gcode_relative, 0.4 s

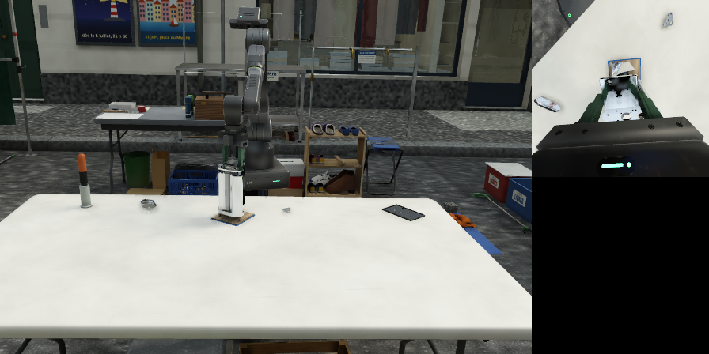R 441 -203 984, 0 -1 -100, 71 70 0, 62. Base. Camera 2240 -551 1518, -92 25 -31, 25 97 2

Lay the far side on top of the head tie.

G91 G1 X-1.4 Y1.1 Z-2.3 A0.0 B-0.2 C-0.5 S51.6
